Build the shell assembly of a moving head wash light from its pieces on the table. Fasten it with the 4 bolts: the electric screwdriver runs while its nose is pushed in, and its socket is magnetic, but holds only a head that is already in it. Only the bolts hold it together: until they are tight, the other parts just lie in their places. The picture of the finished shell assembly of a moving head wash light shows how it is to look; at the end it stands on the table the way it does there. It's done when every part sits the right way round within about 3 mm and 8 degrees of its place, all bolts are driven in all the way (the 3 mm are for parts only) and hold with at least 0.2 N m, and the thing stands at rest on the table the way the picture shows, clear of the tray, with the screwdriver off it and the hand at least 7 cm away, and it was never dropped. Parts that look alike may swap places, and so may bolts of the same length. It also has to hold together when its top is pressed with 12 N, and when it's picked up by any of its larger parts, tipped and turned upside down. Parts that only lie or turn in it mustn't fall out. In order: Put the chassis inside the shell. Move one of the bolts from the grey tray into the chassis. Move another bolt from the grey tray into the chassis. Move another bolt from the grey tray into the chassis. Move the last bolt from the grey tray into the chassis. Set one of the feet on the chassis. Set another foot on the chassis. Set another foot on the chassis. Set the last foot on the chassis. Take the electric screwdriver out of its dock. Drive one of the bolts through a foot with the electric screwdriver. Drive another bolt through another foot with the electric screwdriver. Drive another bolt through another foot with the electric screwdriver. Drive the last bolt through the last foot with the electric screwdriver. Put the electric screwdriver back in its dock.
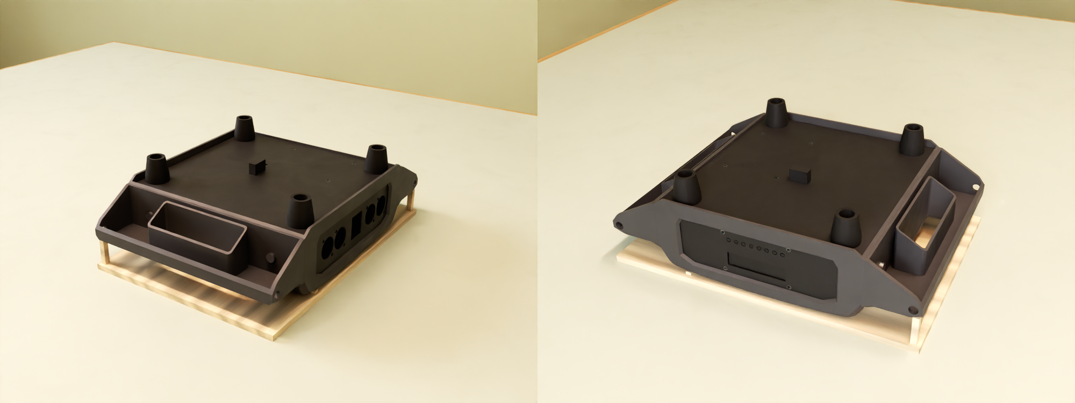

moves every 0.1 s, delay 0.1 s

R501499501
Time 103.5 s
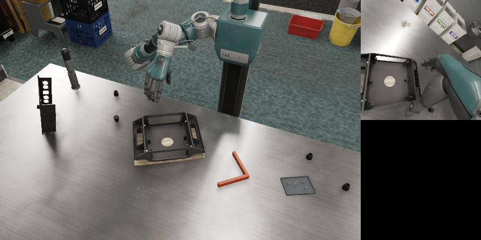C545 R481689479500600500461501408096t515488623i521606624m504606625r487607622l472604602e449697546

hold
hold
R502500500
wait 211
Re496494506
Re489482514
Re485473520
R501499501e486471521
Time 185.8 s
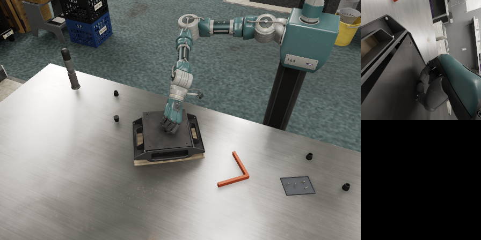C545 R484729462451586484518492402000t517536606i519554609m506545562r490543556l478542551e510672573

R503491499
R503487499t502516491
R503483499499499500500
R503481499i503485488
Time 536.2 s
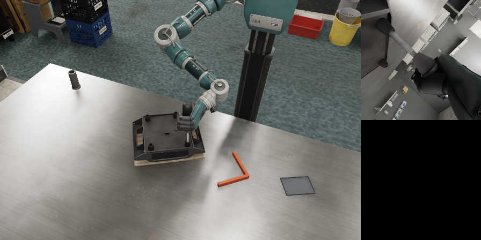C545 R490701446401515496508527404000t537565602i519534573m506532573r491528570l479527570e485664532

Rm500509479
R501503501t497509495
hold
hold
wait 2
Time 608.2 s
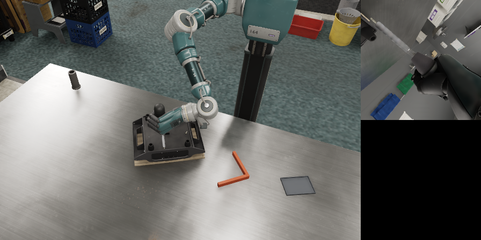C545 R469690442416511553451526417000t536564603i519534573m505533572r491528569l479528568e500635505

R500496500496501501500m501509484
Rl498513480e503499498
hold
Ri502508482
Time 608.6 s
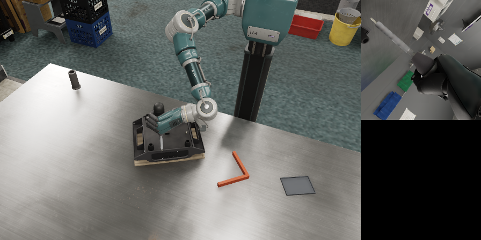C545 R468689441417512554449521416000t536564603i519534573m506533572r491528569l479528568e500635504

hold
Rm500509484
hold
hold
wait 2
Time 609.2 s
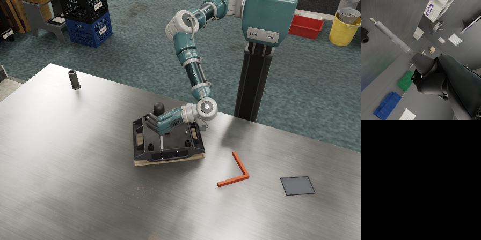C545 R468689441417512554449521417000t537564603i519534573m505533572r491528569l479528568e501635504

hold
Rm499509484
hold
hold
Rl499513480
hold
hold
hold
hold
hold
Rl498513480
Rm500509484
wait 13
R500499502
R497499505
R492499509
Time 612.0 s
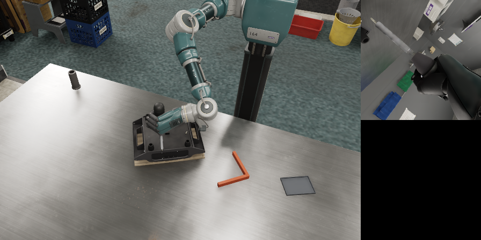C545 R468689441417512554449521417000t537564603i519534573m505533572r491528569l479528568e501635504

R487499514
R483499517
R481498518l499513480
R484500515
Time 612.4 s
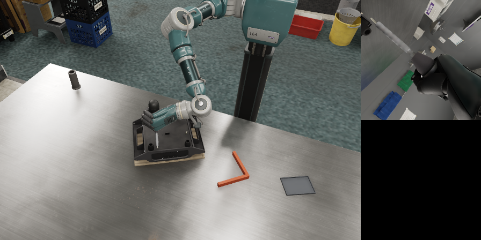C545 R463689446417512554449521416000t537564603i519534573m505533572r491528569l479528568e495634508

R490504510
R496508505
R500509502e498514501
R501507502m501509484
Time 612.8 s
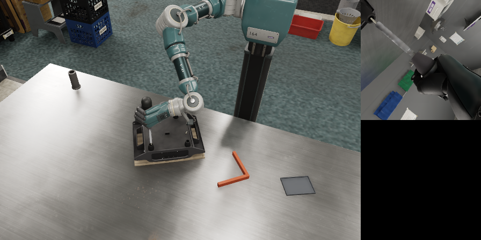C545 R457691451417512554449521416000t537564603i519534573m505533572r491528569l479528568e491634512

hold
R501497501
Rl498513480
hold
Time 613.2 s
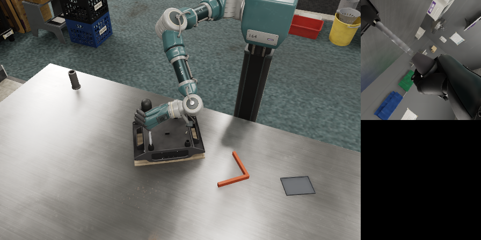C545 R457694451417512554449521417000t537564603i519534573m506533572r491528569l479528568e491637513

Rm500509484
hold
Rl499513480
hold
Rl498513480
Rm499509483
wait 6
Rm500510484
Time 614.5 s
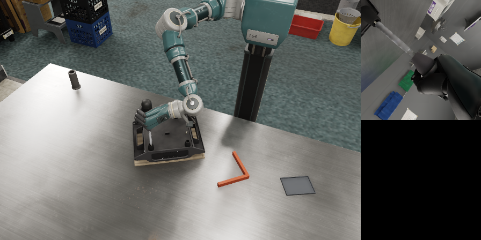C545 R457694451417512554449521417000t537564603i519534573m505533572r491528569l479528568e491637512

hold
Rl499513480
R501499501
R501500500
R501501500
R502501500
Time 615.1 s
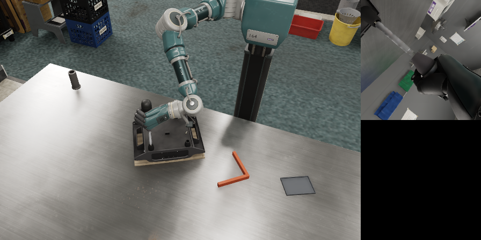C545 R457694451417512554449521417000t537564603i519534573m505533572r491528569l479528568e491637512

R502500501
R502500501
R502501501
R502501500
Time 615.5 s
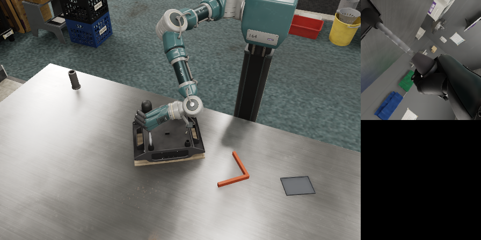C545 R457695451417512554449521417000t537564603i519534573m505533572r491528569l479528568e491638512

R502501500
R502502501r499512481
R502503501l498513480
hold
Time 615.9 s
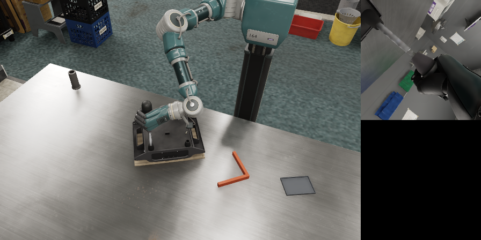C545 R457696451417512554449520416000t537564603i519534573m505533572r491528569l479528568e491639512

R502502501
R502502501
hold
R501503501
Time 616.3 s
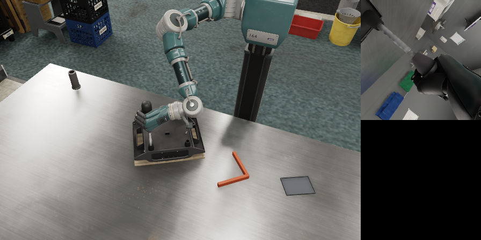C545 R457696451417513554449520416000t537564603i519534573m505533572r491528569l479528568e491639512

R501501500
R501501500
R501501499
Rr499512482
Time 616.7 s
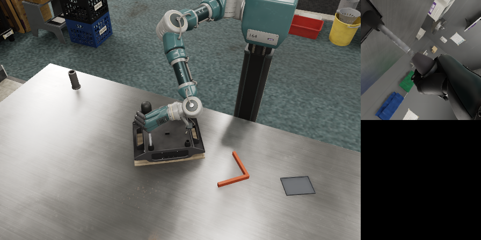C545 R457696451417513554449521416000t537564603i519534573m505533572r491528569l479528568e491639512

R502502500t498502499
hold
R502502501
R502502500
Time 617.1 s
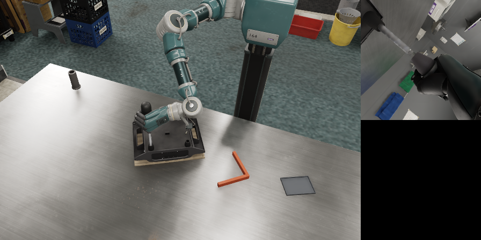C545 R457697450417513554449521416000t537564603i519534573m505533572r491528569l479528568e491639512

R502503500
R502504500
hold
R501498500500500500500
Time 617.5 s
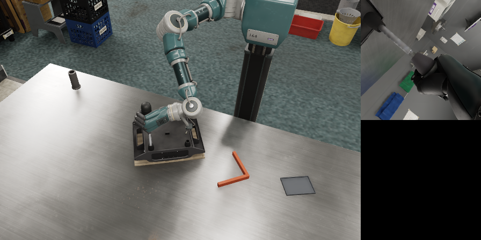C545 R457697450417513554449521416000t537563603i519534573m505533572r491528569l479528568e491640512

hold
Rm501510484
hold
Rl499513480
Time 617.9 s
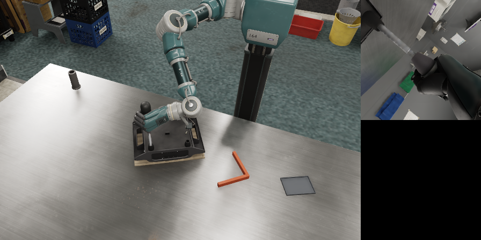C545 R456696450417513554450521416000t537563603i519534573m506533572r491528569l479528568e491639512

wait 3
Rm500510485
Rr498512482
hold
hold
R502500500500500501500
R503498501
R503497501r499512482
R502495501m499510484
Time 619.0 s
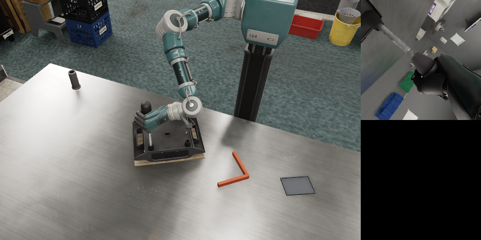C545 R457696450416513554450521416000t537563603i519534573m506533572r491528569l479528568e491639512

R502493501
R502492501
Rl498513481
hold
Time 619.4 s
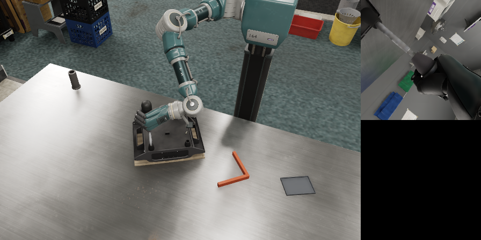C545 R457694450416512554449521416000t537563603i519534573m505533572r491528569l479528568e491638512

hold
Rm500510484
hold
hold
Rl499513480
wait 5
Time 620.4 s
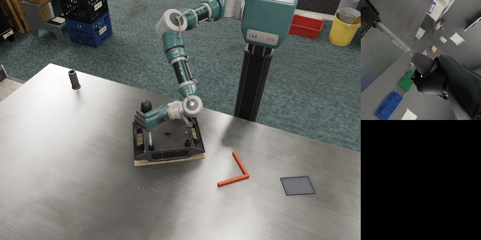C545 R457694450416512554449521416000t537563603i519534573m505533572r491528569l479528568e491638512

hold
Ri502509482
hold
Rl498513480
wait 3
Rm501510484
hold
R502498501
hold
R502499501
R502500500m500510484
